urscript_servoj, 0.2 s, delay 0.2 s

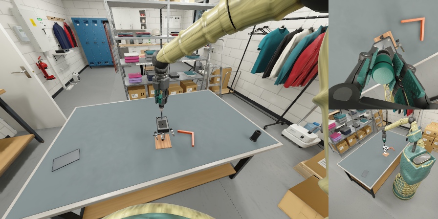R joints 142 0 45 92 -29 -61 -104, 691 146 358, 1 1 -100, -40 -92 -1, 32. Torso joints 605. Base. Head 11 36. Camera 135 17 708, 79 16 -59, 20 -98 0
servoj([2.4826, -0.0054, 0.7790, 1.6138, -0.5136, -1.0690, -1.8080])
rq_move(182)
set_torso([0.605])
set_base([0.000, 0.000, 0.0000])
set_head([0.1965, 0.6346])

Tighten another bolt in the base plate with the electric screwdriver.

servoj([2.4773, -0.0075, 0.7770, 1.6137, -0.5139, -1.0680, -1.8081])
rq_move(232)
set_base([0.000, 0.000, 0.0002])
